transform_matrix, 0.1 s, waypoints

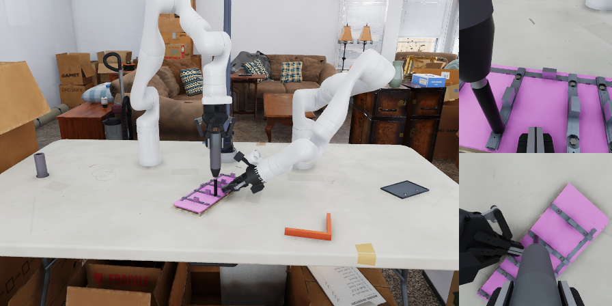R 412 -11 216, -1 0 -100, 20 -98 0, 38. L 387 30 38, -26 -81 -53, -95 30 0, 0. Camera 1581 91 585, -94 -4 -33, -5 100 0
right matrix: 0.980 0.201 -0.011 0.412 0.201 -0.980 0.001 -0.011 -0.011 -0.003 -1.000 0.216; gripper: 0.038
left matrix: -0.164 -0.953 -0.255 0.387 -0.507 0.303 -0.807 0.030 0.846 -0.003 -0.533 0.038; gripper: 0.000

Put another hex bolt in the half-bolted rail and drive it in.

right matrix: 0.981 0.192 -0.008 0.411 0.192 -0.981 0.001 -0.011 -0.007 -0.002 -1.000 0.214; gripper: 0.028
left matrix: -0.163 -0.953 -0.254 0.386 -0.513 0.302 -0.804 0.030 0.843 -0.001 -0.538 0.035
